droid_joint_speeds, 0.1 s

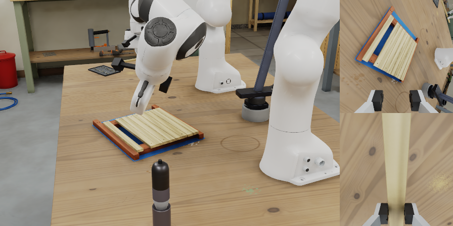R joints -2 -4 -36 163 10 26 -82, 337 -556 108, 0 16 -99, 58 -80 -13, 21. L joints 21 -18 -19 157 54 52 -66, 429 241 236, 0 -70 -71, -50 -62 61, 36. Camera 587 1299 625, -18 -90 -40, -98 21 -2

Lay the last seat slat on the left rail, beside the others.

[0.38, -0.09, 0.20, -0.11, 0.24, 0.24, -0.69, 1.00, 0.00, 0.00, 0.00, 0.00, 0.00, 0.00, 0.00, 0.55]
